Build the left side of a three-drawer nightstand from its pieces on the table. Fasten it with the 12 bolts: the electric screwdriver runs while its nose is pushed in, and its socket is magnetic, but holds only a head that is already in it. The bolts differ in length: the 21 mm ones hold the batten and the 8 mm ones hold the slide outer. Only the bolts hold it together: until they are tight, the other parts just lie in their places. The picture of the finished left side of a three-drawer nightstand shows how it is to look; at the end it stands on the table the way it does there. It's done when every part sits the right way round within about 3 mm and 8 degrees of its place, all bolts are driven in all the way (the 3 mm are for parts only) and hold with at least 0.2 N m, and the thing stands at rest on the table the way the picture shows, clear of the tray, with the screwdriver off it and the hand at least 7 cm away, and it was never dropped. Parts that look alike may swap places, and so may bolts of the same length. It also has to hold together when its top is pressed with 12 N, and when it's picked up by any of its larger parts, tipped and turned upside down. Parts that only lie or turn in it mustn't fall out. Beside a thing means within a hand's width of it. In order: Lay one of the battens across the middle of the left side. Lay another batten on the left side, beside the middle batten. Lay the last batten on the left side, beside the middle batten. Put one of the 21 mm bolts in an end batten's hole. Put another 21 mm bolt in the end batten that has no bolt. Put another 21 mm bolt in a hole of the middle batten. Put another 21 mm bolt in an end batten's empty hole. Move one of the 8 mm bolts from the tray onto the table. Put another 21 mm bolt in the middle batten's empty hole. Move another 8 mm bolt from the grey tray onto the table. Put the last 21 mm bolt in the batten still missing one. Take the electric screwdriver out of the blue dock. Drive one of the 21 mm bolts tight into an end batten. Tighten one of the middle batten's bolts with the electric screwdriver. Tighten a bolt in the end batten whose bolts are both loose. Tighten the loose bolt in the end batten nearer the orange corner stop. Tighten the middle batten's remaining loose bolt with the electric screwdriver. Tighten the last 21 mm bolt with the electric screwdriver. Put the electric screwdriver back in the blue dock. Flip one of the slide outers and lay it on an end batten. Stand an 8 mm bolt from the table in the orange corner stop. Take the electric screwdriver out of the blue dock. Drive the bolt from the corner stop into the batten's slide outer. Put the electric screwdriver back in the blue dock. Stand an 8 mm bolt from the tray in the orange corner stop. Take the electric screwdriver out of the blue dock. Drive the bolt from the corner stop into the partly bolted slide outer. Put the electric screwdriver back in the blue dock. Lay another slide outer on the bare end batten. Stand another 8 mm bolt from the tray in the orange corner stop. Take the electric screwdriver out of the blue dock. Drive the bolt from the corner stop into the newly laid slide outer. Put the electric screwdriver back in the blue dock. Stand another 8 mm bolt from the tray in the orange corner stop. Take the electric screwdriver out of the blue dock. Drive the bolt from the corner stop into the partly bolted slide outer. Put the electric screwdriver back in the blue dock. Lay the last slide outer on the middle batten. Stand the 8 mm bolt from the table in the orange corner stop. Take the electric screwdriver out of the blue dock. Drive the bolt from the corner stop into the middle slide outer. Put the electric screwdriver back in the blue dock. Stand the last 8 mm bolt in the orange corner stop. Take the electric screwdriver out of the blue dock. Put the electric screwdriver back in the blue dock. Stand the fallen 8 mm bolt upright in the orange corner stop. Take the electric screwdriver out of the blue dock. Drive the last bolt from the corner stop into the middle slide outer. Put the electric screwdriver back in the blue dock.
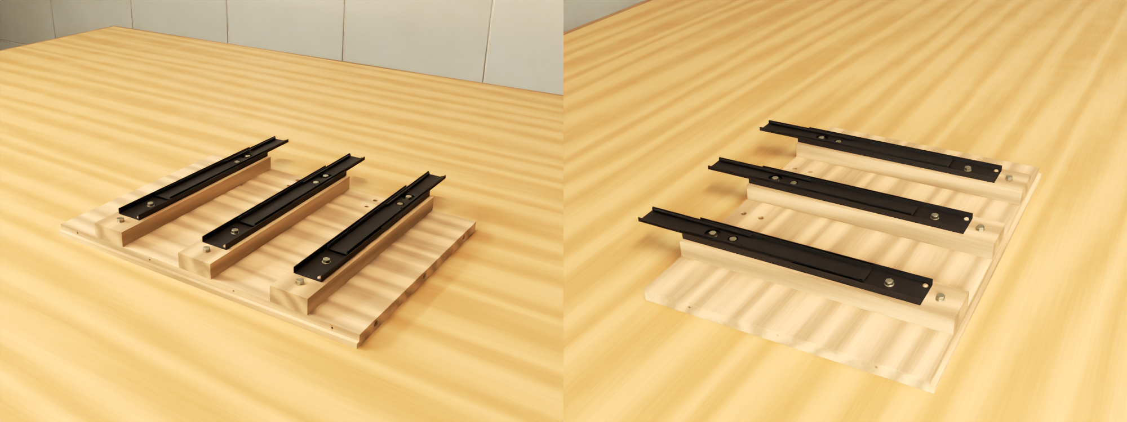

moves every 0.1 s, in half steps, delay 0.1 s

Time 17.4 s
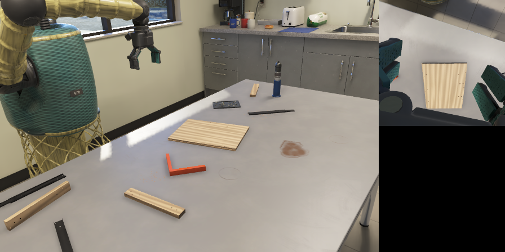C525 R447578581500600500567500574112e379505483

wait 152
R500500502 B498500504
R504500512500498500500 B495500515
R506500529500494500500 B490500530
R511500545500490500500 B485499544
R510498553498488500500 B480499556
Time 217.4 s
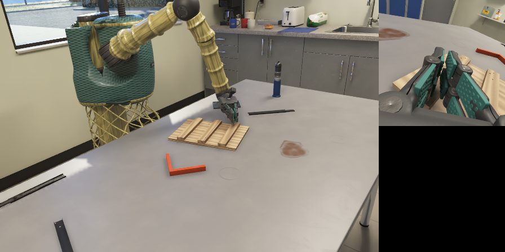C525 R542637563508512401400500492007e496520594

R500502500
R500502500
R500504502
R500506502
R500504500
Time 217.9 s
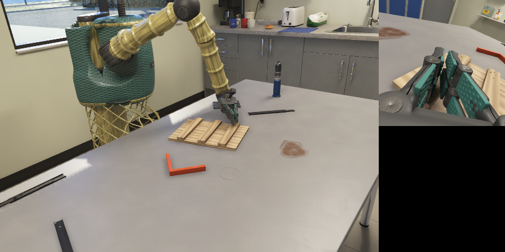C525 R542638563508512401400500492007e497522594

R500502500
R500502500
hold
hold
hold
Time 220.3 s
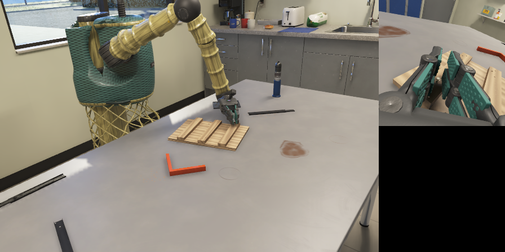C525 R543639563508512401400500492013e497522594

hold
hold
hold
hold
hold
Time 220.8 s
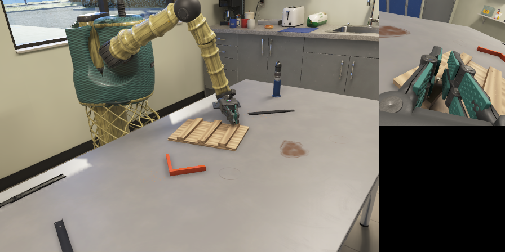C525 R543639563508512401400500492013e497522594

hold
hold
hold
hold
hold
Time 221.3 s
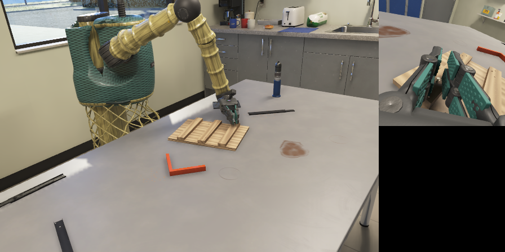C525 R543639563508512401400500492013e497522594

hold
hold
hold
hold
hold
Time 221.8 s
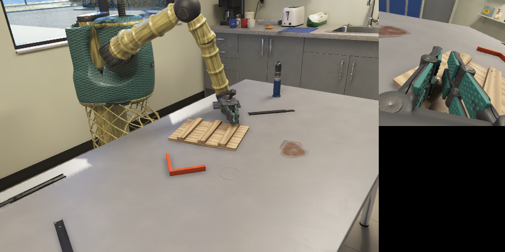C525 R543639563508512401400500492013e497522594

hold
hold
hold
hold
hold
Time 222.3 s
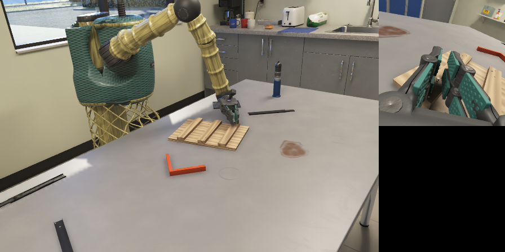C525 R543639563508512401400500492013e497522594

hold
hold
hold
hold
hold
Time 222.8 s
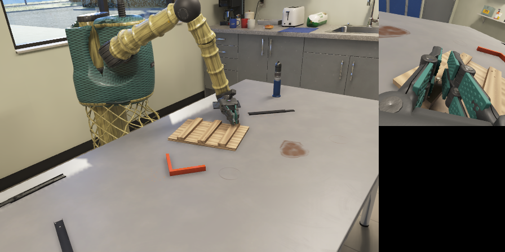C525 R543639563508512401400500492013e497522594

hold
hold
hold
hold
hold
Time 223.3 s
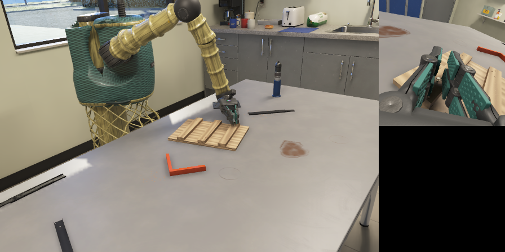C525 R543639563508512401400500492013e497522594

hold
hold
hold
hold
hold
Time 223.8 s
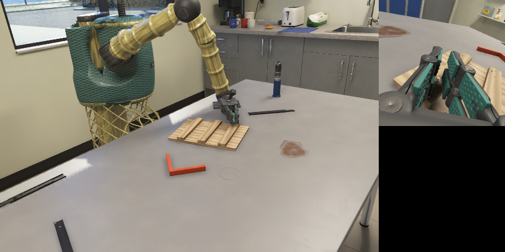C525 R543639563508512401400500492013e497522594

hold
hold
hold
hold
hold
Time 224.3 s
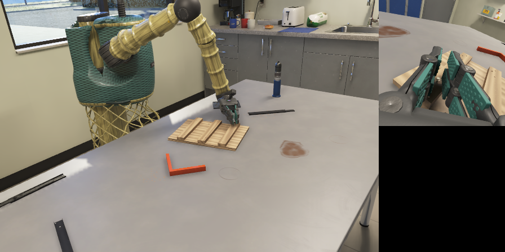C525 R543639563508512401400500492013e497522594

hold
hold
R500494500
R500488502500498500500
R499482504504492499500
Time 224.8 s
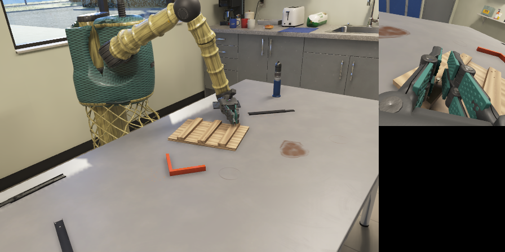C525 R543638563508512401400500491013e496521594

R499478506508486501500
R497474508513478504500
R500470512515470506500
R500468516521460507500
R499470520526452510504e412424466
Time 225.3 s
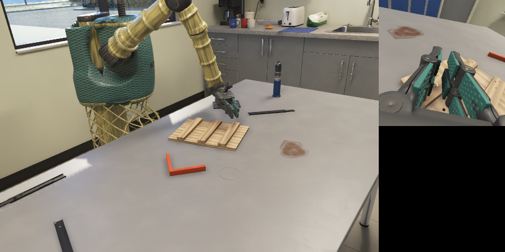C525 R543631566531526409406498467013e483507589

R498474527526448514500
R499480533527442516500
R497486535527440520500e379446447
R495488537526440525500
R496486539522440527500
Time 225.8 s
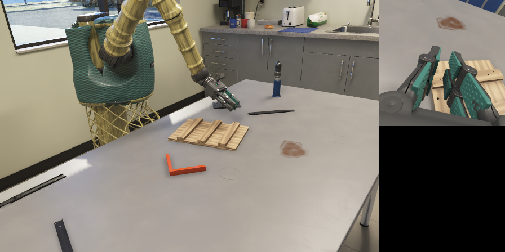C525 R542626574564553445436497423017e454490577

R494488539518440528500e402460480
R493492535516440530500
R497494535513440533505
R495494535509440533500
R489496538505440534500
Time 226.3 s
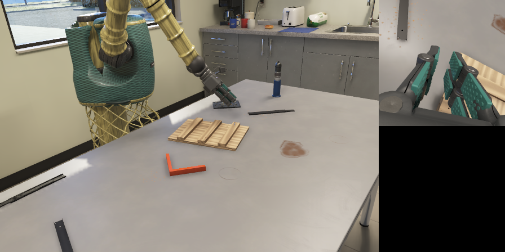C525 R540624585563577490488497401022e437480578

R490496540501440534500
R492498540497440535500
R492500540493440533500
R492500540488440532500e549484562
R492500540486440528500
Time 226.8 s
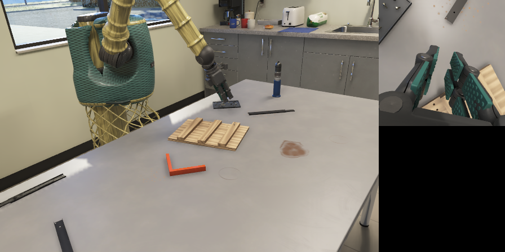C525 R537624594538591513539497408022e444474591

R492502540486438526505
R492502540485438522500
R492502542484436516500
R494504541488436512500
R496506541489436508500
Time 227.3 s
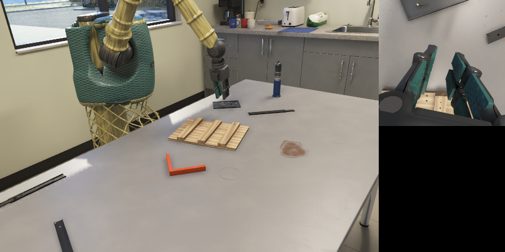C525 R534624606508599513587499451027e456472606

R496508541493434505500e514508500
R494508545494432503500
R492508544498432502500
R492510544500432502500e506516473
R492514542500434500500
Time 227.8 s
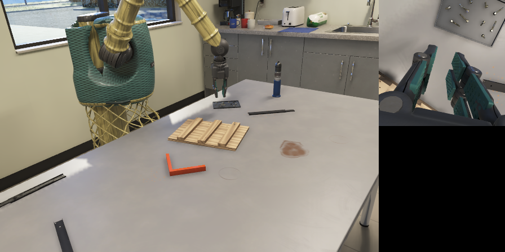C525 R532627618498599510599500514027e459475604

R491518538500434500500e510522472
R491518538500432500500
R491520538502432500500
R491524538502434500500
R493526533500434500500e524528482
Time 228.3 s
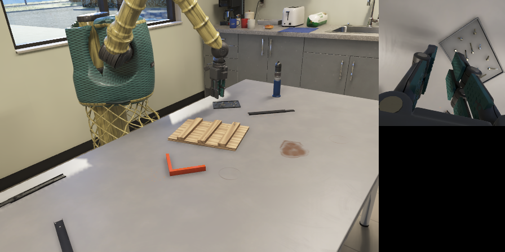C525 R530632628492599508570500571027e464481598

R494528529500438500500
R496530525500444500500
R497530521500454500500
R498524516500462500500
R499518510500472500500e515518490
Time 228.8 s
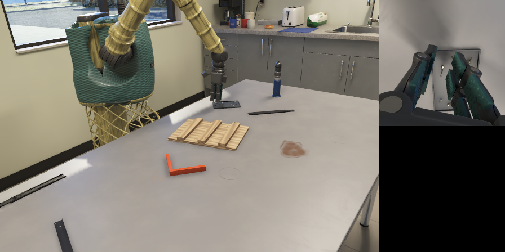C525 R529640635489599503527500596027e471487597

R501514506500482500500
R500510502500492500500
hold
hold
hold
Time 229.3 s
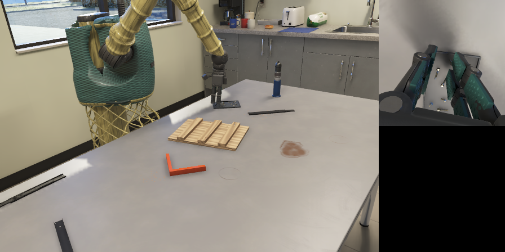C525 R529642635489599502519500598027e473489596

hold
hold
hold
hold
hold
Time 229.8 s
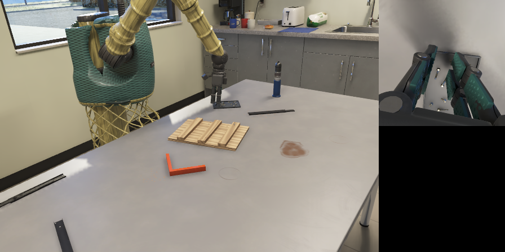C525 R529642635489599502519500598027e473489596

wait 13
R500500500500500500492
R500502500
R500506500500498500492
R502508502
R505510503
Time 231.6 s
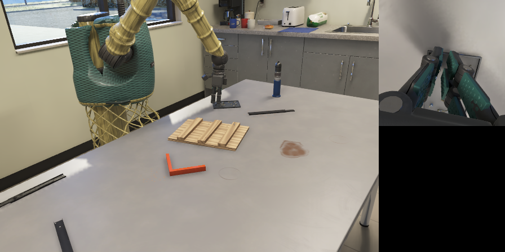C525 R529644635489599502518500598011e474490596

R503512504
R500512502
R498508500
R498508500
R500508500
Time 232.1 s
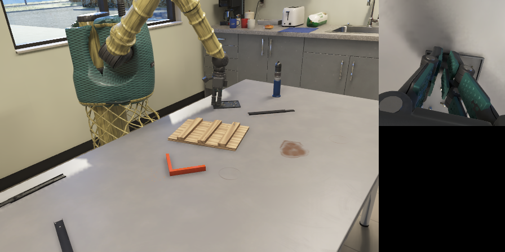C525 R529646636489599502518500598011e476492597

R500506500
R498504498
hold
R498502500
R500502502
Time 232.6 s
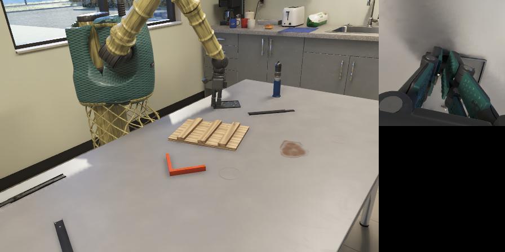C525 R529648635489599502518500598011e476492597

R500504502
hold
R500500500
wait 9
R502502500500500500494
R502502500500500500494
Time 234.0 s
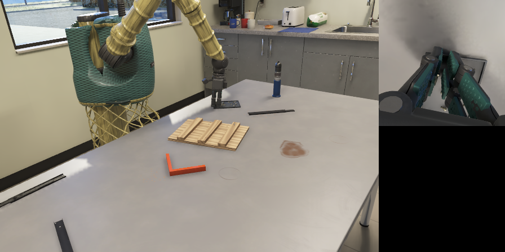C525 R529648635489599502518500598010e477492597

R502502500500500500495
hold
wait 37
R498496500
R498490500
R498476498501498504500
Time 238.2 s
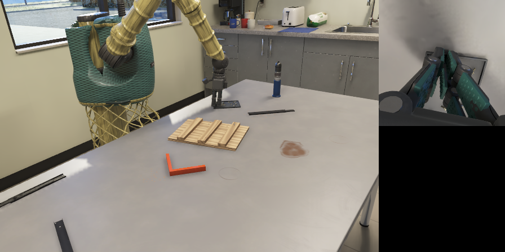C525 R529648635489599502518500598007e477492597

R497464494501496508500
R494456485502492516500
R488448475503488524500
R484442462502484530500e476514457
R477440451501478538500
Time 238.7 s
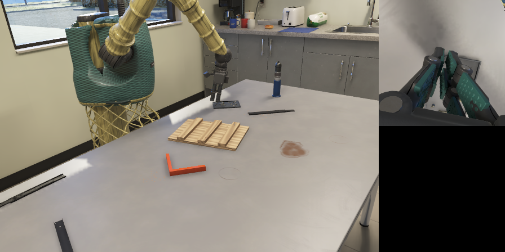C525 R528638632478598502512500599007e471492590

R473446441501474546500
R472454433499474551500
R471466427496472553500e535526507
R469474424492470556500
R464482420488470556500e552528527
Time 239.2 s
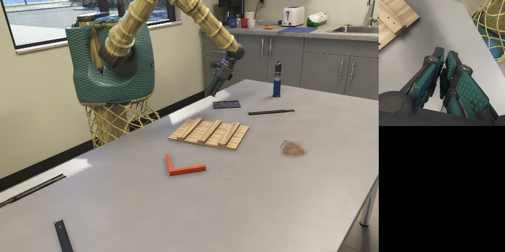C525 R520623613437577491486500599007e474498587

R462486421486470555500
R462494421484468555500
R464502420479468553500e571522575
R470510430479470548500e582518607
R478512443480474541500e584524619
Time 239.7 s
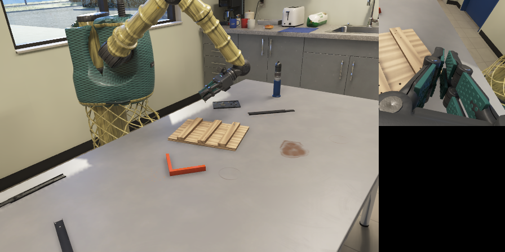C525 R510621591415536462459500591007e491504602

R481512454481478535500e572530609
R485514464484480529500e560534592
R491512477489486520500e545530570
R496508486492490511500e530522552
R497506494
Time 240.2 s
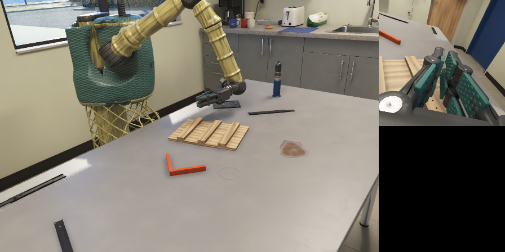C525 R506624580416507446445499584007e505512624

R498502498498496502500
hold
hold
hold
hold
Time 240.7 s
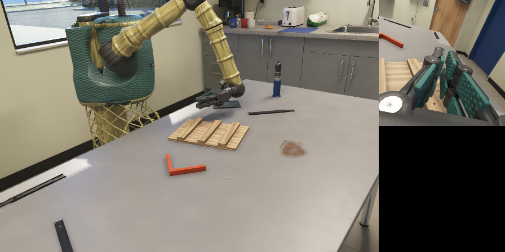C525 R506625580418505443443499582007e505513625

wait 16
R498506502
R495514505
R491526507
R491536507
R493538505
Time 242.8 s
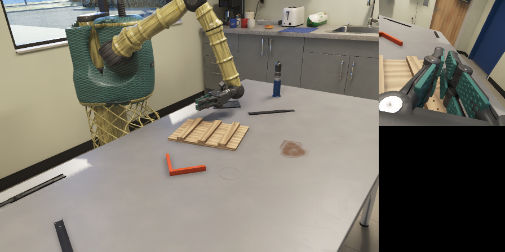C525 R504629581418505443443500582007e508516625

R492534503
R494524503
R498514502
hold
hold
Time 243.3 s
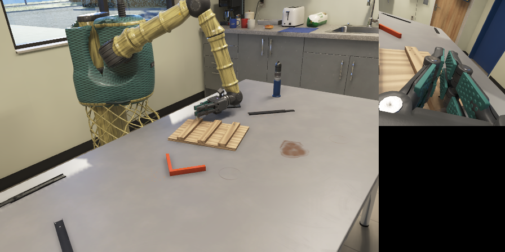C525 R503636582418504443443500582007e510521625

hold
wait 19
R500502500
hold
R498504502
R498506502
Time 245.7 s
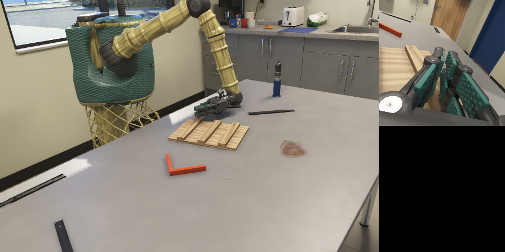C525 R503637582418505443443499582007e510521625

hold
R500502500
R500502502
R500502502
R500502500
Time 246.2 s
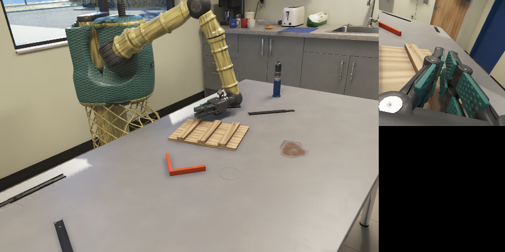C525 R503638582418505443443500582007e511522625

R500500500
hold
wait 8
R498500502
hold
R500500500
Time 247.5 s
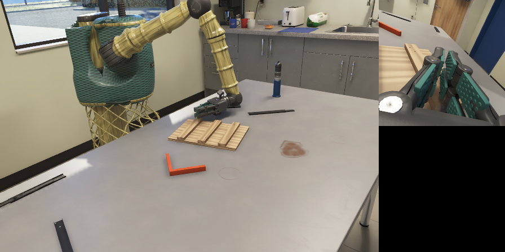C525 R503638582418505443443500582007e511522626

R500498498
R499500496
hold
R500500500
hold
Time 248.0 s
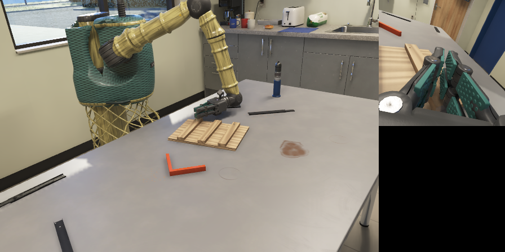C525 R503638582418505443443499582007e510522625

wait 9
R498498500
hold
hold
R500498500
R502498500
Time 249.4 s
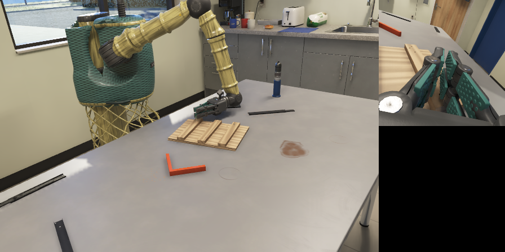C525 R503638581418505443443499582007e510522625

hold
R502500502
hold
R502500502
R500502502
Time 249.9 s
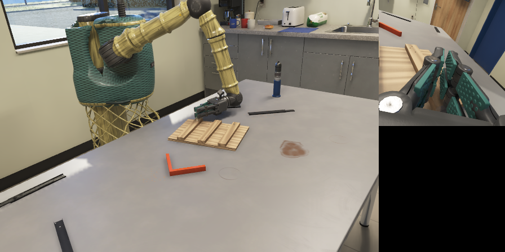C525 R503638582418505443443499582007e510522625

R500504502
R500504502
R500500500
hold
hold
hold
